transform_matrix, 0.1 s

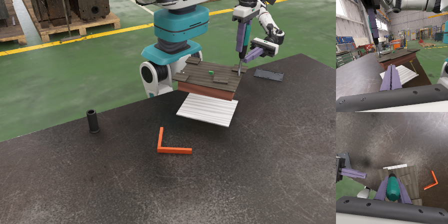R 491 -107 311, 0 0 -100, 13 -99 0, 27. L 431 40 185, 0 -99 -14, -100 0 0, 2. Base. Camera 1111 -1067 802, -60 54 -59, 67 74 0
right matrix: 0.991 0.135 0.005 0.491 0.135 -0.991 0.001 -0.107 0.005 0.000 -1.000 0.311; gripper: 0.027
left matrix: -0.005 -1.000 -0.004 0.431 -0.140 0.004 -0.990 0.040 0.990 -0.005 -0.140 0.185; gripper: 0.002
base: 0.000 0.000 0.000

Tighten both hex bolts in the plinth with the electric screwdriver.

right matrix: 0.952 -0.305 0.004 0.490 -0.305 -0.952 -0.001 -0.105 0.005 0.000 -1.000 0.312; gripper: 0.017
left matrix: -0.006 -1.000 -0.003 0.430 -0.140 0.004 -0.990 0.040 0.990 -0.006 -0.141 0.185; gripper: 0.000
